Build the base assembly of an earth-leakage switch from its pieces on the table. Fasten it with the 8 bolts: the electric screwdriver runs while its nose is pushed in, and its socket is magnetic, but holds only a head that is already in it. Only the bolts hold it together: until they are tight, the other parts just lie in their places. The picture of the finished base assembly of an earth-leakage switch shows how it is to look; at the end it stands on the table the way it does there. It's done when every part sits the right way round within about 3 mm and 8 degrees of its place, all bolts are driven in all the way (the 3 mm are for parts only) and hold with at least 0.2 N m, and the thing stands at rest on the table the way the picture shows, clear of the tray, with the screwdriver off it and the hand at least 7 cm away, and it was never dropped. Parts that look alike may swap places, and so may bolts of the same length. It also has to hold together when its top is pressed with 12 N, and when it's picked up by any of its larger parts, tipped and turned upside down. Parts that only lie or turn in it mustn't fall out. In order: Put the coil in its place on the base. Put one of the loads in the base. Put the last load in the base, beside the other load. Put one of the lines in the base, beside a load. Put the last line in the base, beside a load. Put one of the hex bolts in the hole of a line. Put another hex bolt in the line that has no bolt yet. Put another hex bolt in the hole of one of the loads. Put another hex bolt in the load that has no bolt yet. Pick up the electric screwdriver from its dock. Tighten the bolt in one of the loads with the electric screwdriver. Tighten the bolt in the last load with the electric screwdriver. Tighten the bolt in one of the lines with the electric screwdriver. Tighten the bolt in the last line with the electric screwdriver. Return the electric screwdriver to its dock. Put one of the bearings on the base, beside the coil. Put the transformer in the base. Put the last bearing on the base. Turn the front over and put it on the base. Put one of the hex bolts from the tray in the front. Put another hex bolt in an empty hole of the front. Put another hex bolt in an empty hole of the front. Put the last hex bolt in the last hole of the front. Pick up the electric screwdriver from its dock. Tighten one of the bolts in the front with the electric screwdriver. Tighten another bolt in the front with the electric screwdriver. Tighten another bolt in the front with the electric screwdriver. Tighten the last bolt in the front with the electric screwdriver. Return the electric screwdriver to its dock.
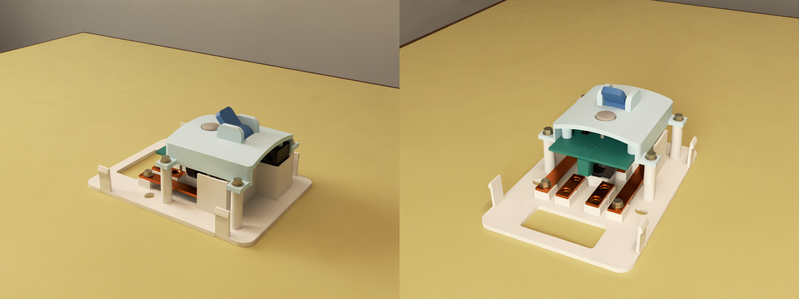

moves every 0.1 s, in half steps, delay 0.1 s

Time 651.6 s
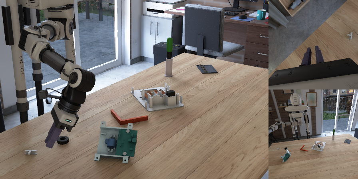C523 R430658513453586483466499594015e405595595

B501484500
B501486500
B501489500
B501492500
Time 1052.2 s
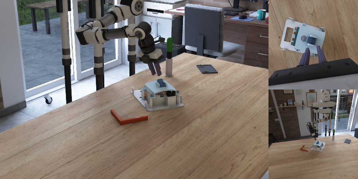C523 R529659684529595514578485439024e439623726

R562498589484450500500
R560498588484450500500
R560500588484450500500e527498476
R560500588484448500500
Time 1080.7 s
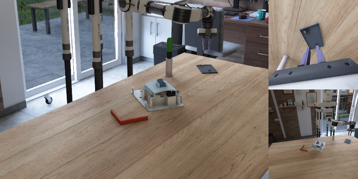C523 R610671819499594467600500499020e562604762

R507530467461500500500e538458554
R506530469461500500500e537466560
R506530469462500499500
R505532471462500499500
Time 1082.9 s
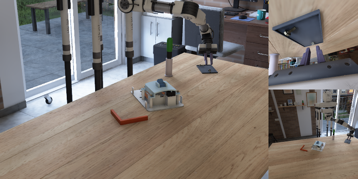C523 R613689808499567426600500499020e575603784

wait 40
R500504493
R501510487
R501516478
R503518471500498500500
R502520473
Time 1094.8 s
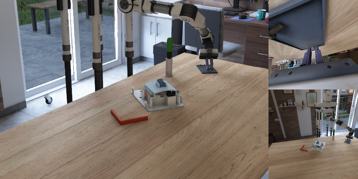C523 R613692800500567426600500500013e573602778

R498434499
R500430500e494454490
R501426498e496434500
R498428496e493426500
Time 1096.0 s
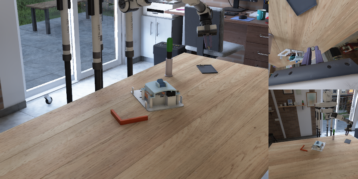C523 R604656781505576435598484490013e548572752

R454504407520514477500
R453504409522516478500
R451504409524516479500
R447504412524516479500e357502452
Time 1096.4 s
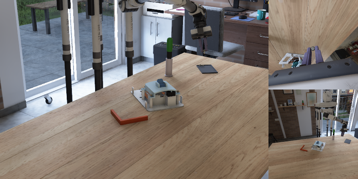C523 R594656762512584447592471475013e520572736

R444502413524518479500
R440500415523518481500
R437502420523518481500e354514490
R433504424524518482500
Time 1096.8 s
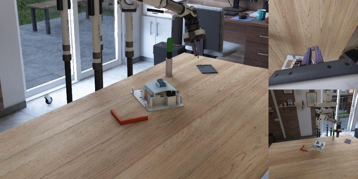C523 R583657745518589459584464460013e496573731

R429502427524518482500
R425500429526518483500e367522523
R424500431526518483500
R419500435527518485500
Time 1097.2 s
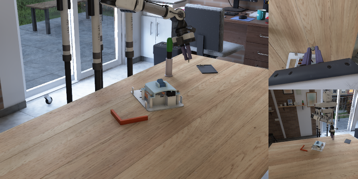C523 R566657727527593475571463440013e460579735

R416502441526518487500
R413502443526518487500e409530547
R411500447528518488500
R410500448528518488500
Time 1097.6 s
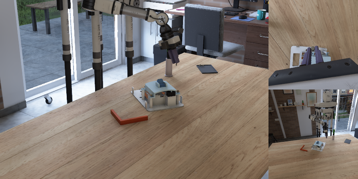C523 R550657716534593487559468426013e443584742

R411500451528518491500e442536541
R411502451528518491500
R411502451528518491500e464530530
R416506454527516493500
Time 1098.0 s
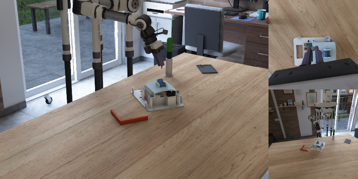C523 R528657704542591503545483412013e428594753

R428516461522514494500
R446528469518510497500
R462532478513508498500
R472538484509506501500e501516498
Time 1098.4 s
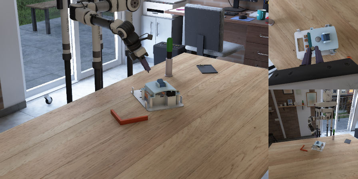C523 R515660696546588513536495407013e427600755

R480542491504504500500
R488544493503502499500
R493544496503502499500
R497542498e506518497
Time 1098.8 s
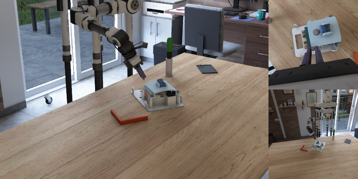C523 R510670694547587516533499406013e427606755

R498532499
R500520500
R500510500
hold
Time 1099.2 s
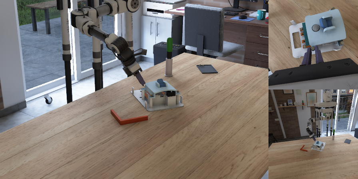C523 R509676694547587516533500406013e428608755

hold
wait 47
R500502500
R500506500
R500510500
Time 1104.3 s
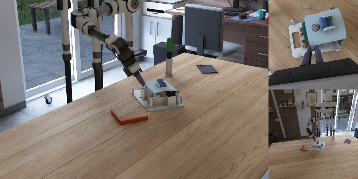C523 R509676693547587516533500406013e428608754

R500510500
R500508500
R500506500
R500504500
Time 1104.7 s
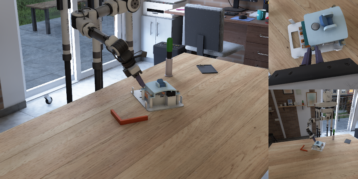C523 R509678693547587516533500406013e428610754

R500504500
R502506501
R502506501
R500508500
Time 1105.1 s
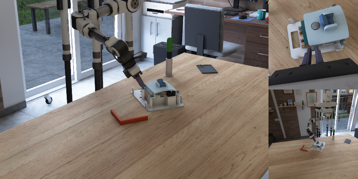C523 R510680694547587516533500406013e428610754

R500508500
R500508500
R500506500
R500504500
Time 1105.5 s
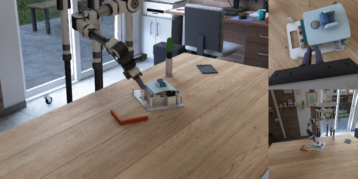C523 R510681694547587516533500406013e428611754

hold
hold
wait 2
R500500500502500501515
R500500500502500501508
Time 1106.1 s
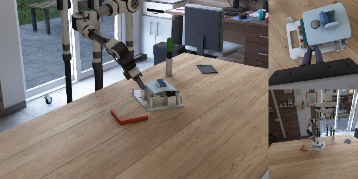C523 R510681694547587516533500406013e429611754

R500500500500500500500
hold
hold
R500496500
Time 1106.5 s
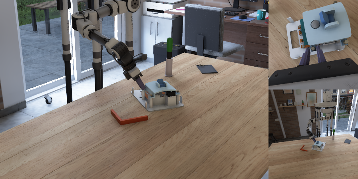C523 R510681694547587516533500406021e429611754

R500492500
R500486500
R500482500e498484499
R500482500
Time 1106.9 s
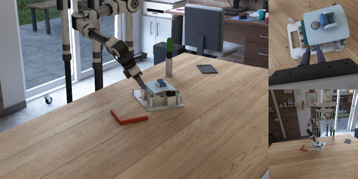C523 R509679693547587516533500406021e428610754

R500486500
R500490500
hold
hold
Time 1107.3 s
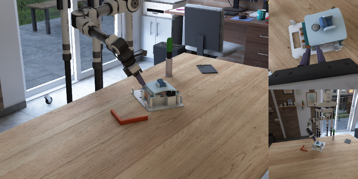C523 R510676694547587516533500406021e428608754

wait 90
R500498500
R500490500
R503478502500498500503
R511464509496494500500
R522458517493488500500
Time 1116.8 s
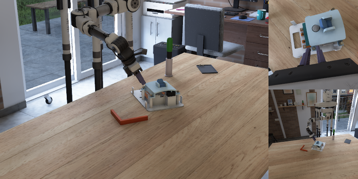C523 R510673694547587517534500406022e428606754

R539468532487478499496e500478496
R556482546481466501500
R570492559478458501500
R580494562477454500500e521490480
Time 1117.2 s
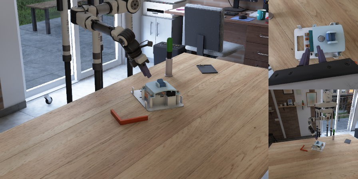C523 R518668700544589515548491413021e428603754

R581502565475452499500
R581504567475450499500e533490471
R580504569477450500500
R581502567477450503500
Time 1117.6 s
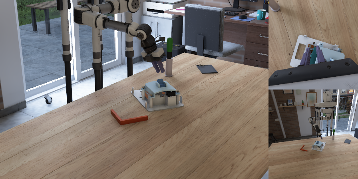C523 R537668716538592513578476442020e436601746

R580500569477450503500e559486458
R579498571480450502500
R575500575480450502500e570484459
R571500578480448502500
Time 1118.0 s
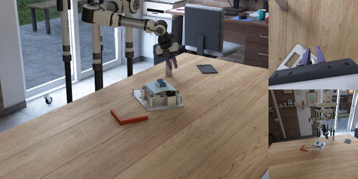C523 R552668729532594511593472475020e446599739

R568502578482446503500
R567502580482446503500e592486465
R564500585484446504500
R559498589484446504500
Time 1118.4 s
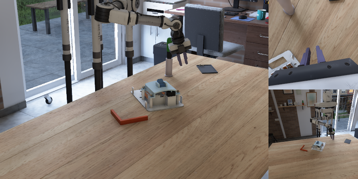C523 R569668749524597508594475522020e470595730

R556500592486448504500e605486482
R553500593486446504500
R547502594488446505500
R545500595488446505500
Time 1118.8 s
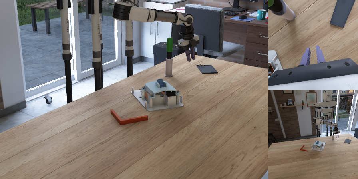C523 R580668766518598507581481556020e487593727

R544500597488446505500e618488512
R541500597490446506500
R537502600492446507500
R535502601492448507500e616494539
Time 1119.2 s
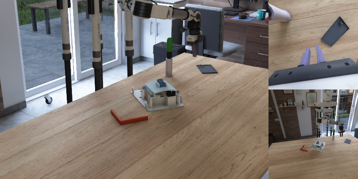C523 R590668790511599504548491587020e519591731

R536500599493448508500
R536500599493448508500
R535506592494450506500
R529512581496456507500e583506557
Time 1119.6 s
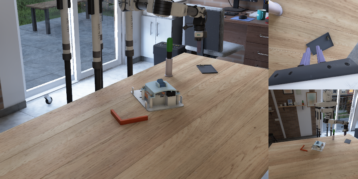C523 R597668809505600502515498599020e537591740

R521522563497466505500
R516530544498476503500
R513538530501484503500
R508544523502488501500
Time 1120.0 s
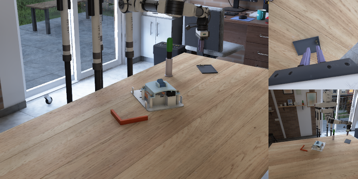C523 R602674823500600500487500599020e553595751

R504546514500492500500e515522513
R503544506
R501534503
R500524500
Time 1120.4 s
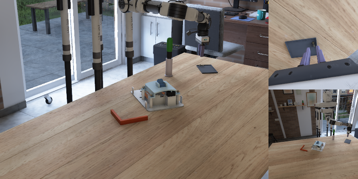C523 R603683826500600500482500598020e556600754

hold
R500504500
hold
hold
hold
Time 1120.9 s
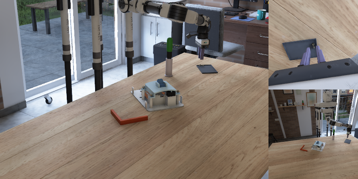C523 R603686826500600500482500598020e556601754

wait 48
R500502500
R501510498500498500500
R501520498
R501530498500496500500
R501534498
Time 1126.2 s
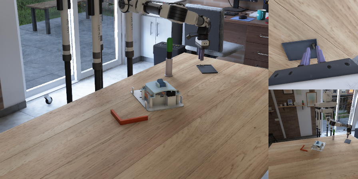C523 R603688826500600500481500598020e556602754

R501532498
R500526500
R500518500
R500512500
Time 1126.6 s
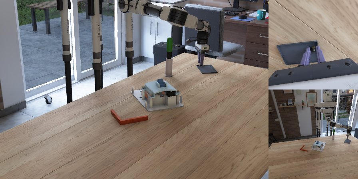C523 R603694826500600500480500598020e556606755

R500510500
R500508500
hold
hold
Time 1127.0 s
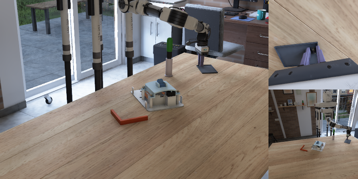C523 R603697826500600500480500598020e556608755

R500500500500500500480
hold
hold
hold
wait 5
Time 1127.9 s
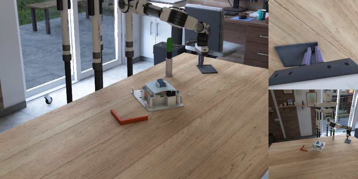C523 R603697826500600500480500598013e556608755

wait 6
R500492500
R500482500
R500474500e499480497
R500474500500504500500
R503482499500514500500
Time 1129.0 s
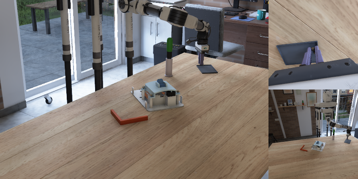C523 R603693826500600500480500598013e556606754

R504492498500524500500
R505498496500536500500
R506500494500548500500e498504499
R506500494500556500500
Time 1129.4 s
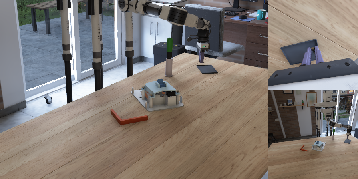C523 R604691825500600500497500600013e556605754

R507498495500560500500
R508500493500562500500
R508500493500560500500e498506499
R507500495500560500500
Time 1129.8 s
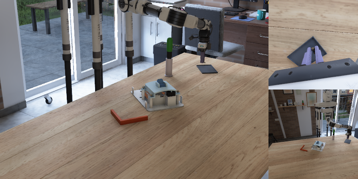C523 R606691824500600500540500591013e555607753

R507500495500560500500
R508500493500562500500e498508499
R508500493500562500500
R507500495500560500500
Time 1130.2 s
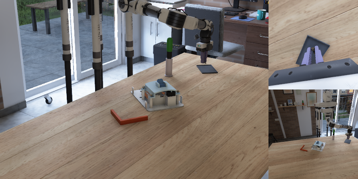C523 R607691823500600500577500564013e554609753

R507500495500560500500
R507500495500556500500e498506499
R506500494500548500500
R505502496500536500500
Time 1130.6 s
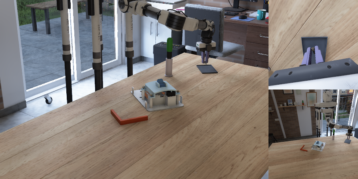C523 R609691821500600500598500521013e554611753

R504506498500526500500
R501516498500516500500
R501522498500508500500
R500522500
